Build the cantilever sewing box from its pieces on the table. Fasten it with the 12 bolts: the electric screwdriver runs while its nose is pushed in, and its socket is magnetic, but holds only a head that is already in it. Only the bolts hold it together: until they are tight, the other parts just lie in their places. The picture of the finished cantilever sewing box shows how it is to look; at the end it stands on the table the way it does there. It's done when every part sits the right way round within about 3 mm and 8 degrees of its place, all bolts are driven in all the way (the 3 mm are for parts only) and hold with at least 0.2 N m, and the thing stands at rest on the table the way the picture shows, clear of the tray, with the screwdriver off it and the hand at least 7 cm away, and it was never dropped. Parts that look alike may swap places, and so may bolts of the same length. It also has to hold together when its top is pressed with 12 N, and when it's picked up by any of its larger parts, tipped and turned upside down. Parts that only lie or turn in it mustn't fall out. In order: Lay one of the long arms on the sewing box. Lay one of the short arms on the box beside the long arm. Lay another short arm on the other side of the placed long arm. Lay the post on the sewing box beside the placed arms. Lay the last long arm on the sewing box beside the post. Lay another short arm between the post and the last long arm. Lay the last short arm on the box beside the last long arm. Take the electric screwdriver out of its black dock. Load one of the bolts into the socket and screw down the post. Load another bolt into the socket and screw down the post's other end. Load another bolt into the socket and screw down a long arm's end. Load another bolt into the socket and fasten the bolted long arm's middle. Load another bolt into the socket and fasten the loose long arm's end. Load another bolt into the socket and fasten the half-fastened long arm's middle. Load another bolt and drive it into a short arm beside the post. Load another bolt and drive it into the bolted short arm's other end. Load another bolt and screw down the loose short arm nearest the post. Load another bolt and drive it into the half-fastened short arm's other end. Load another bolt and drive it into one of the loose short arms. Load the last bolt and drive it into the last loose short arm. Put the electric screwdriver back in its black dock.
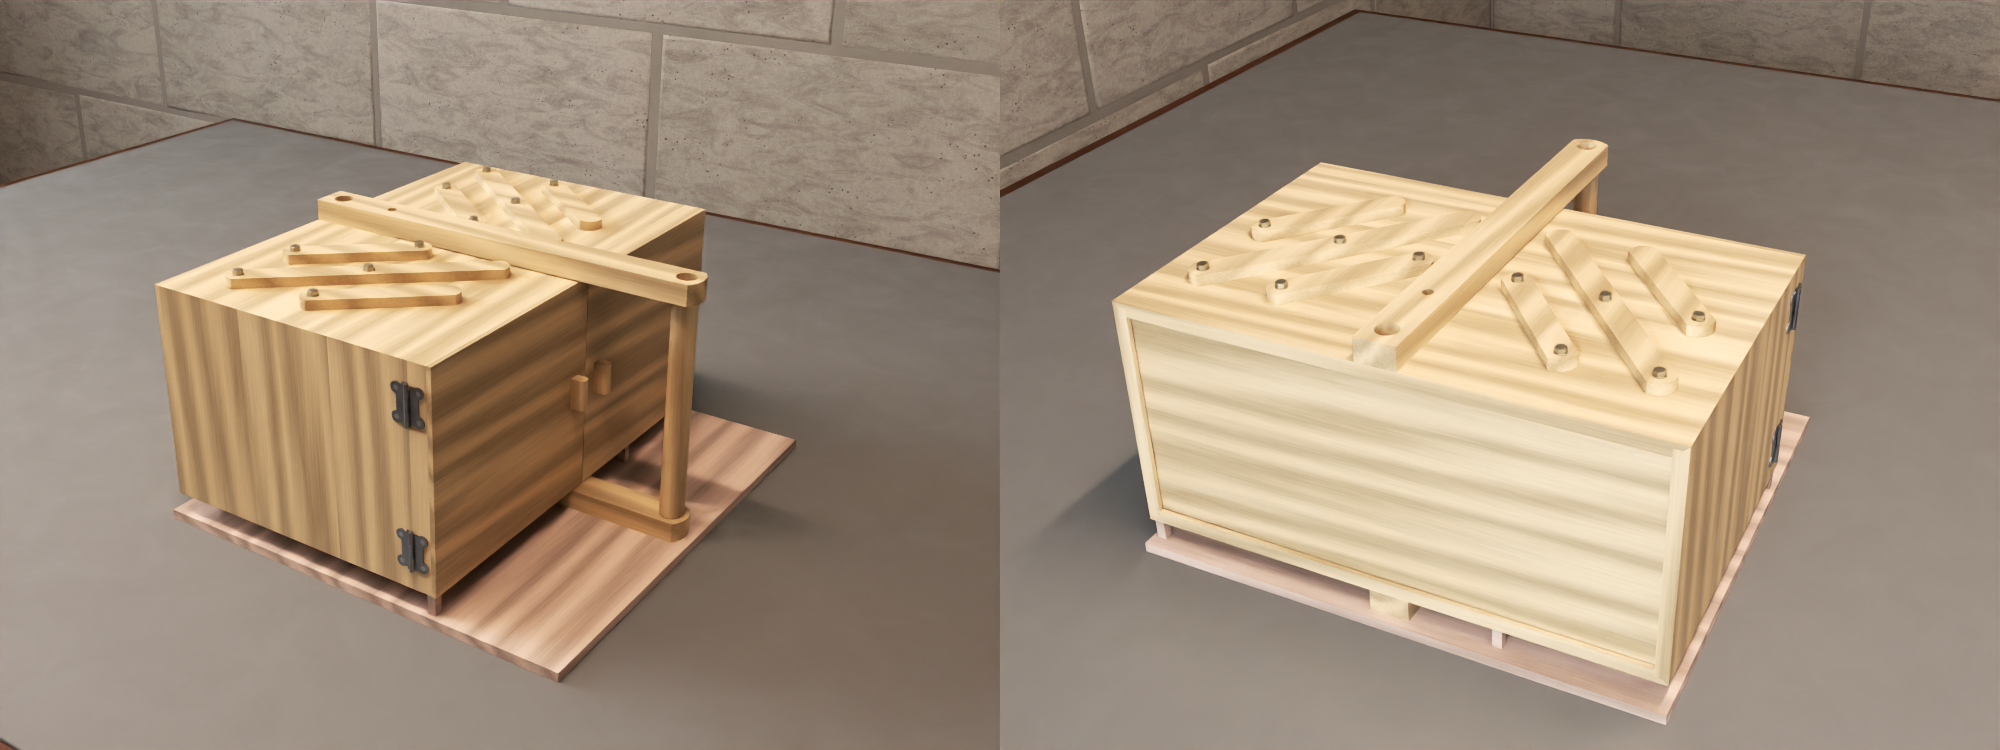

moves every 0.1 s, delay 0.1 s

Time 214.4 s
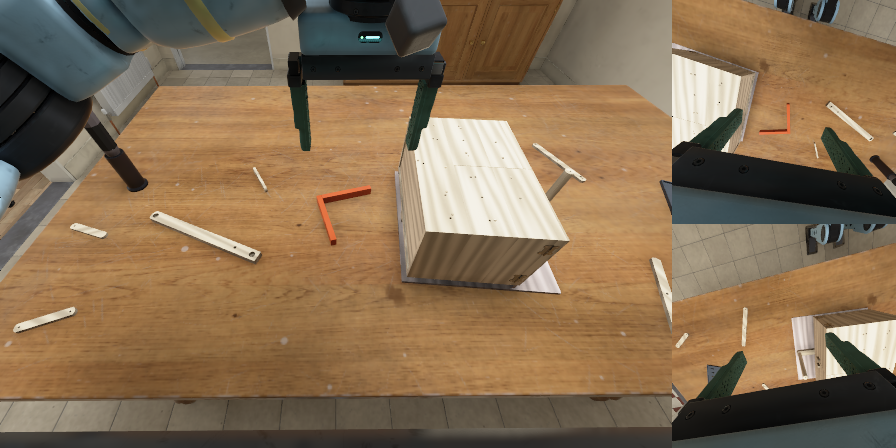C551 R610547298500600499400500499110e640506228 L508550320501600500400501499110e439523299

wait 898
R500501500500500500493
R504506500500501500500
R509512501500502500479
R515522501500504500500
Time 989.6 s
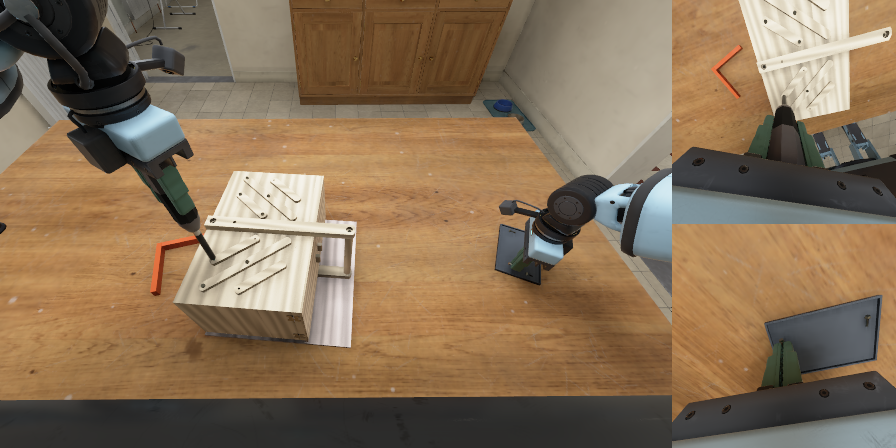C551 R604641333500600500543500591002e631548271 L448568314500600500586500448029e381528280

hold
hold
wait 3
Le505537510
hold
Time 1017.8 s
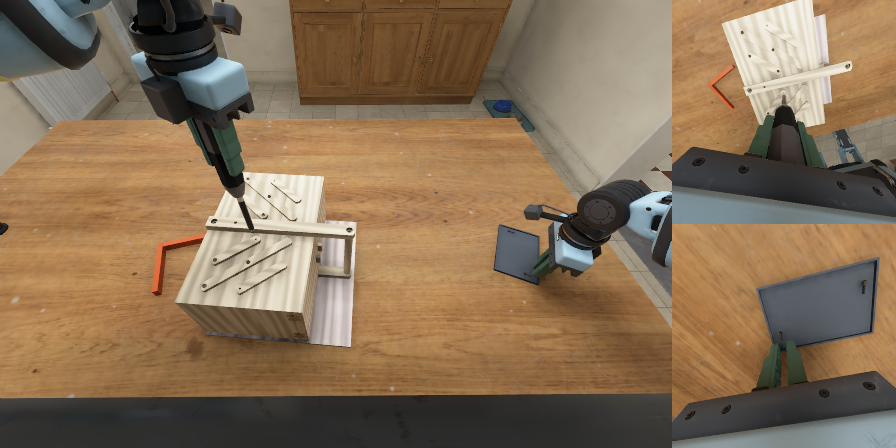C551 R614640329499600500541500591009e636549264 L463562325500600500586500448029e397523291

R499508501500498500500 L499511502
R498508501 L500507501
L501503500
hold
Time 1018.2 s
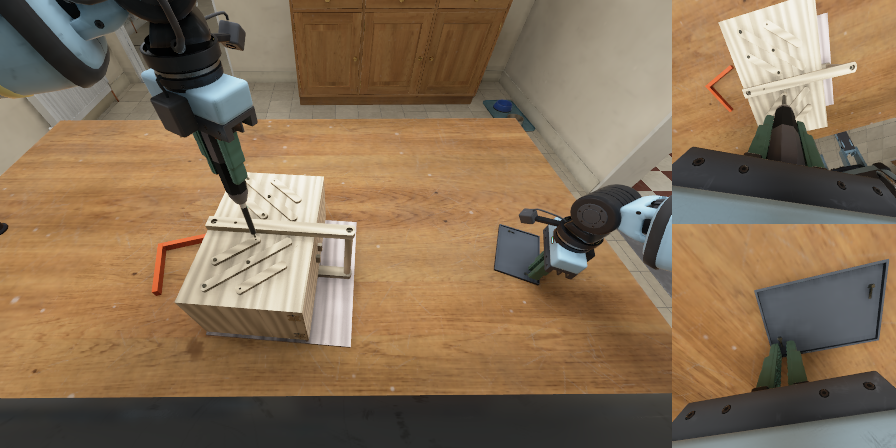C551 R613643329499600500539500592009e635551265 L463566325500600500586500448029e397526291

hold
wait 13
R500501500
hold
R500502499
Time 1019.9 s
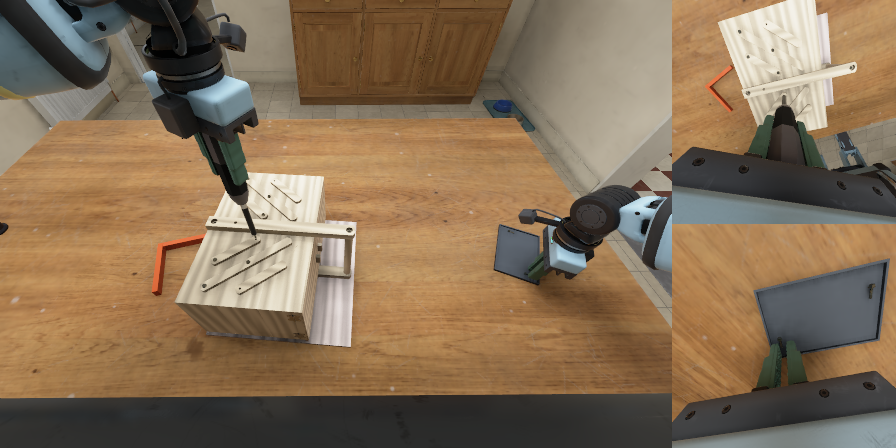C551 R613643329499600500540500592009e635551265 L463566325500600500586500448029e397526292

hold
R500502499
R500503500
R500504500
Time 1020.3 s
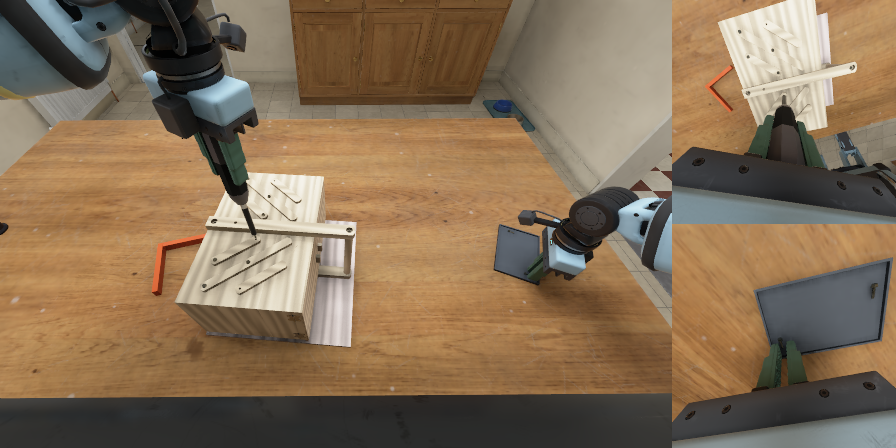C551 R613644329499600500540500592009e635551265 L463566325500600500586500448029e397526292

R500504499
R500503499
R500503500
R500500500
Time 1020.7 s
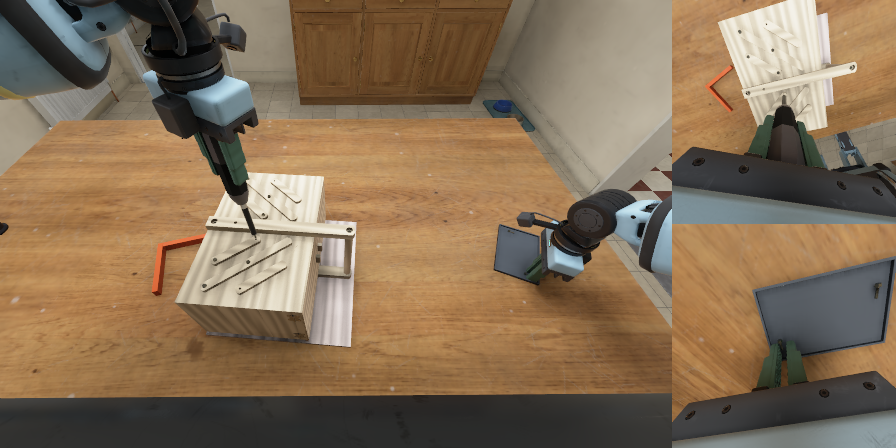C551 R613645329500600500540500592009e635552266 L463566325500600500586500448029e397526292

hold
hold
hold
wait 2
R500500500500500500490
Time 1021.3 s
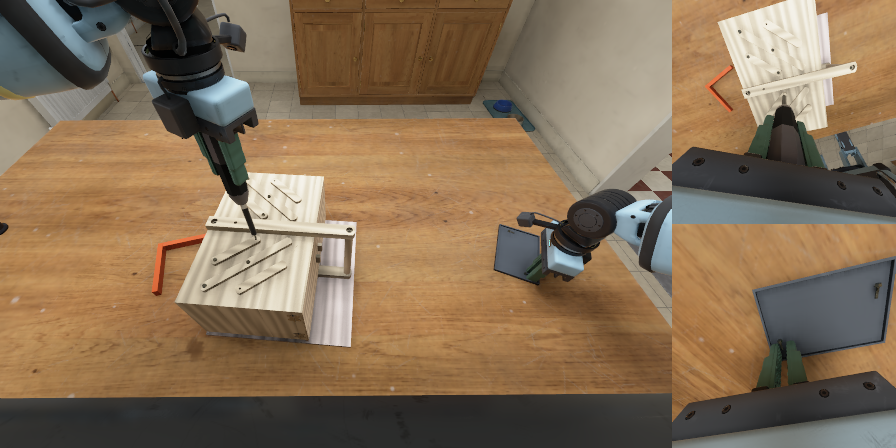C551 R613645329500600500540500592009e635552265 L463566325500600500586500448029e397526292

hold
hold
hold
hold
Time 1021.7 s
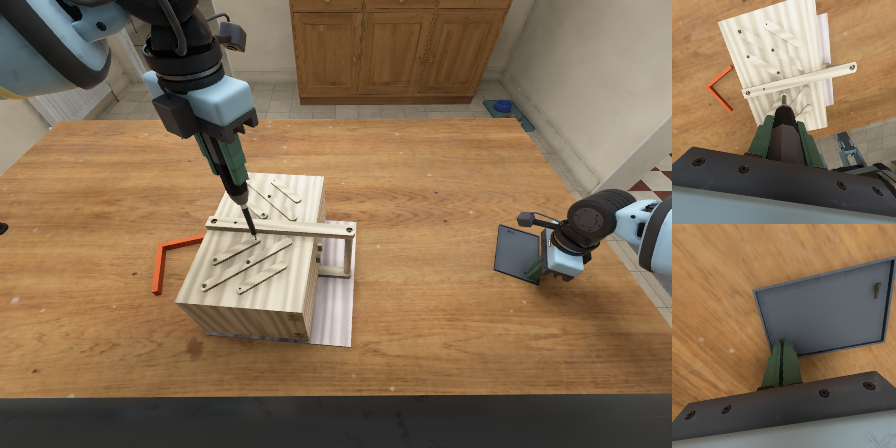C551 R613645329500600500540500592002e635552265 L463566325500600500586500448029e397526292

R500499500
R500497500
R500494500
R500492500
R501494500
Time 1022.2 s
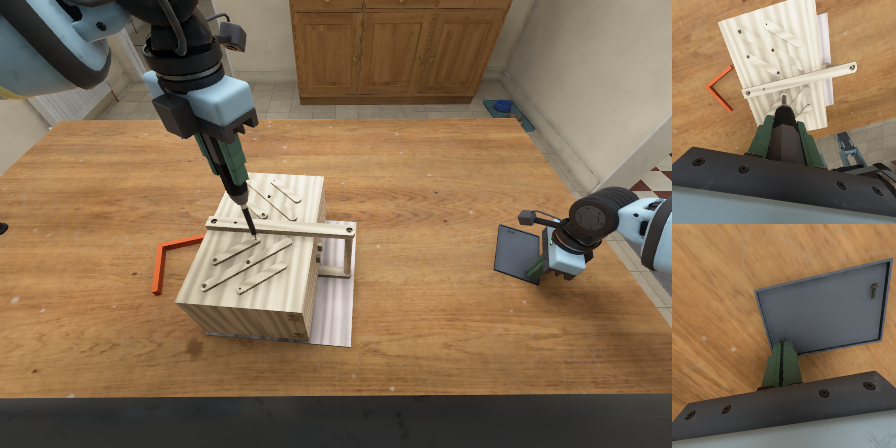C551 R613643329500600500539500592002e635551265 L463566325500600500586500448029e397526292

hold
R500499500
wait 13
L500500500
L500501500
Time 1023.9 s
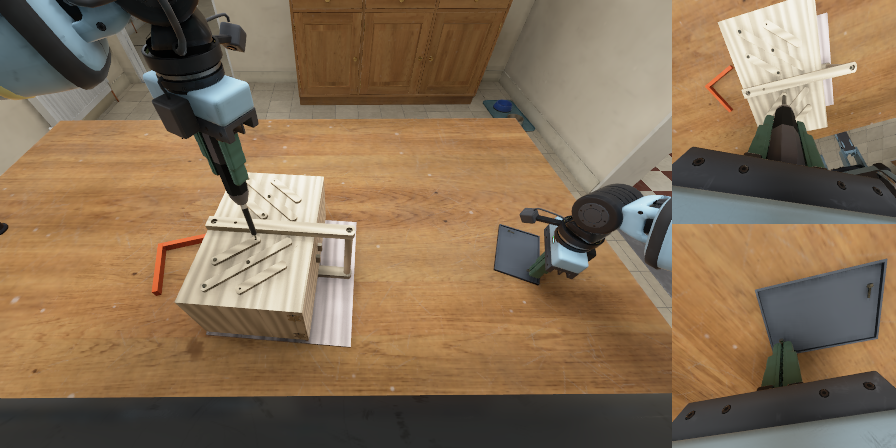C551 R613642329500600500540500592002e636551265 L463566325500600500586500448029e397526292

L500502499
L500504499
L500504500
hold
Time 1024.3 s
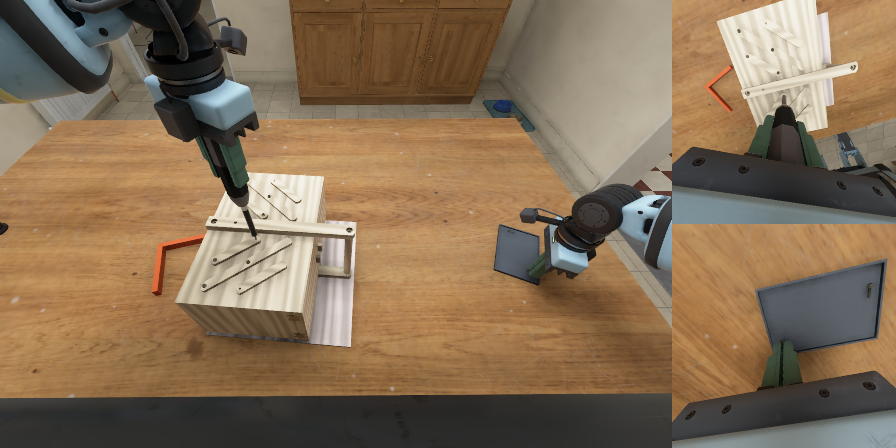C551 R613642329500600500540500592002e636551265 L463567325500600500586500448029e396526292

hold
L500502500
hold
hold
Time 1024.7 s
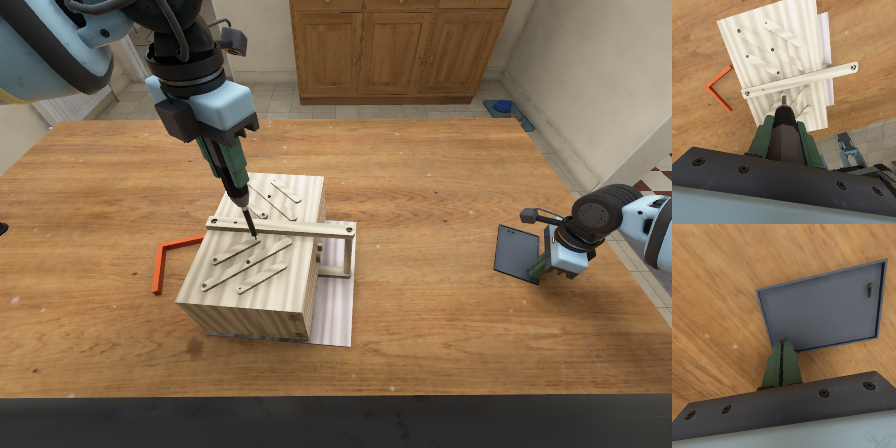C551 R613642329500600500540500592002e636551265 L463567325500600500586500448029e396526292

L500500500
L500500500
L500501500
L500501500
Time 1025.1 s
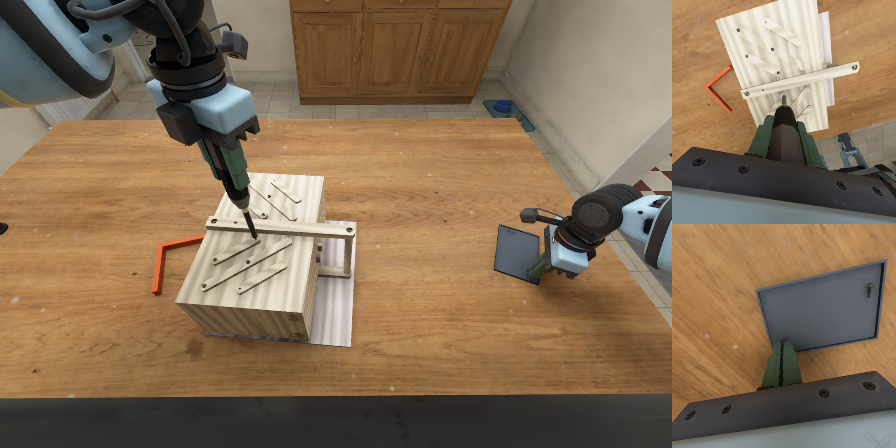C551 R613642329500600500540500592002e636551265 L463568325500600500586500448029e396527292

L500502500
L500502500
L500503500
hold
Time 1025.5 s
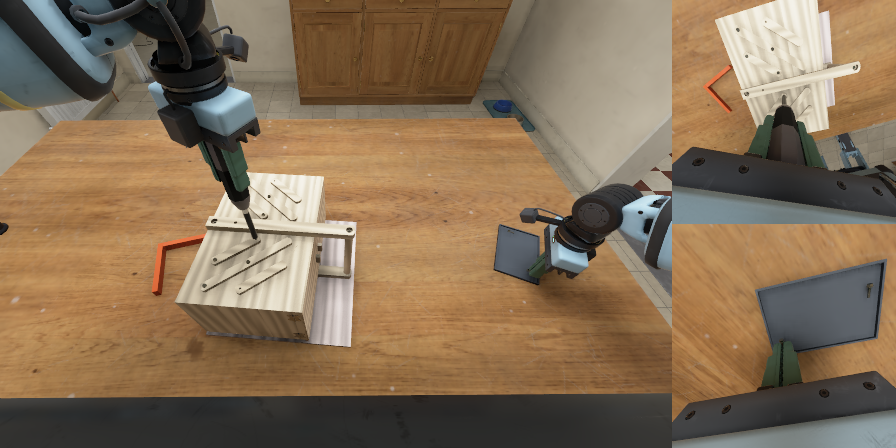C551 R613642329500600500540500592002e636551265 L463569325500600500586500448029e396527292

hold
hold
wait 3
Le503530506
hold
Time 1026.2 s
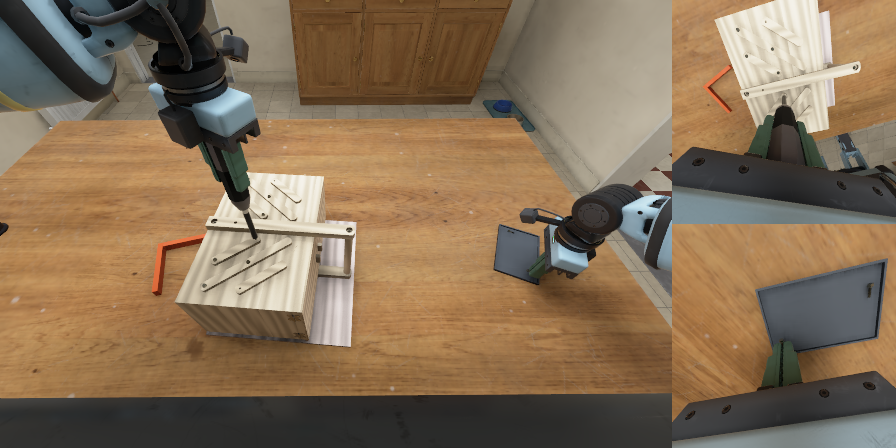C551 R613642329500600500540500592002e636551265 L463569325500600500586500448029e396527292

hold
hold
hold
hold
